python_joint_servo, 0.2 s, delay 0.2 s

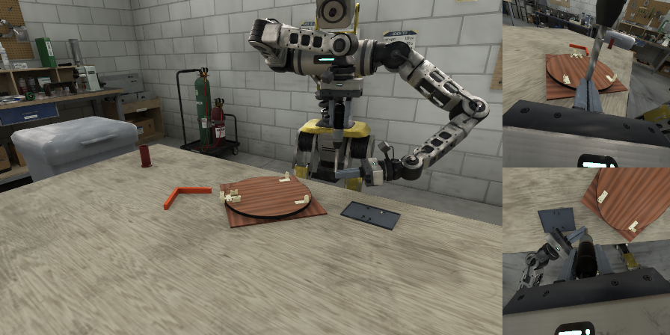R joints 108 -8 -102 76 -69 81 -100, 395 120 271, 0 1 -100, 0 -100 -1, 31. L joints 15 56 -52 96 -22 39 -119, 392 131 99, 31 -94 -15, -95 -31 0, 2. Torso joints 438. Base. Camera 1280 328 481, -80 -47 -37, -49 87 -4
right.servo_j([1.887, -0.146, -1.781, 1.320, -1.199, 1.408, -1.740])
right.gripper.move(0.031)
left.servo_j([0.257, 0.980, -0.902, 1.675, -0.386, 0.675, -2.073])
left.gripper.move(0.002)
torso.move(0.438)
base.move(0.000, 0.000, 0.000)

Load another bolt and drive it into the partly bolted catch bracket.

right.servo_j([1.886, -0.147, -1.783, 1.323, -1.202, 1.406, -1.738])
right.gripper.move(0.021)
left.servo_j([0.253, 0.975, -0.898, 1.668, -0.381, 0.684, -2.078])
left.gripper.move(0.016)
